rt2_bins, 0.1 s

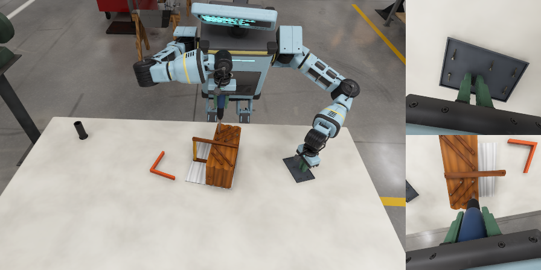R 379 -67 1085, 0 0 -100, 1 -100 0, 34. L 465 345 776, 0 0 -100, -93 -37 0, 11. Base. Camera 1283 -98 1823, -70 -4 -71, -5 100 0

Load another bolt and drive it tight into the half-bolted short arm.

0 128 128 128 128 128 128 254 128 128 128 128 128 128 230 128 128 128
